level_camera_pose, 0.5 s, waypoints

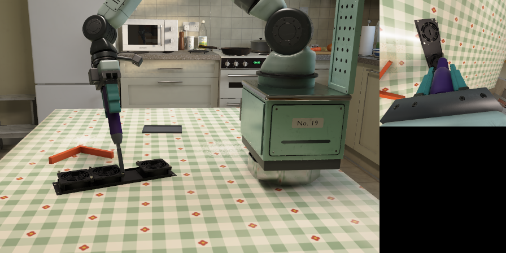R -198 225 1014, 20 88 -42, 38 -47 -80, 37. Camera 400, 0 25 97, 100 -1 0
R450556504520588458538453420037

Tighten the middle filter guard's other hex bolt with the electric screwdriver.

R450555504520588458538453420027
